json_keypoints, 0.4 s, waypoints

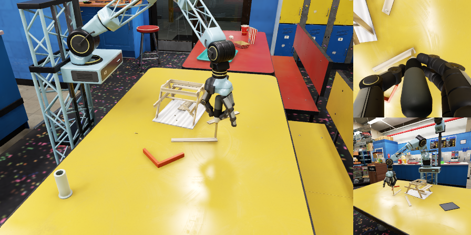R 750 -261 152, -1 1 -100, 91 -41 -1, 25, tips 0 -22 175, 30 18 177, 0 26 178, -30 95 176. Base. Camera 729 -1325 729, -13 86 -49, 99 14 -1
{"arm": {"points": [750.9, -262.1, 272.2, 729.5, -251.7, 152.4, 770.2, -270.1, 151.9], "thumb": [0.0, -22.1, 174.8], "index": [30.3, 18.1, 177.2], "middle": [0.0, 25.9, 177.6], "ring": [-30.3, 95.3, 175.8]}, "base": [0.0, 0.0, 0.000]}

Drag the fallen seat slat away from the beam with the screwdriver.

{"arm": {"points": [788.8, -276.8, 273.5, 775.1, -269.5, 153.6, 802.1, -281.7, 153.5], "thumb": [0.0, 0.5, 165.4], "index": [30.3, -0.9, 169.4], "middle": [0.0, 5.3, 169.8], "ring": [-30.3, 94.9, 176.0]}, "base": [0.0, 0.1, 0.000]}
